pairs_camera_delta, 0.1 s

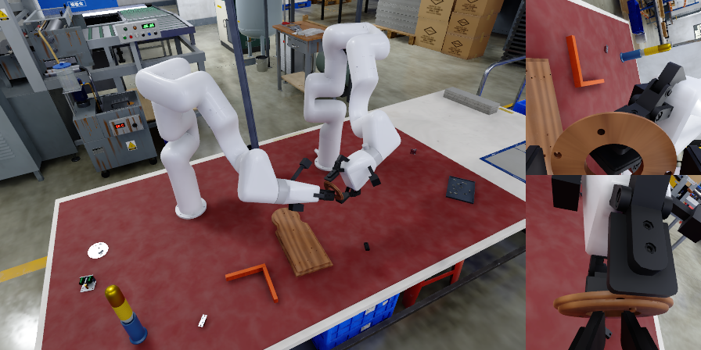R 199 63 982, 94 9 33, 33 5 -94, 24. L 231 44 992, -74 63 -22, -48 -73 -49, 89. Camera 858, -6 -80 -60

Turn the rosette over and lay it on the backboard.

R: position x=+0 y=+0 z=+0 grip=-1 | L: position x=+2 y=-2 z=+0
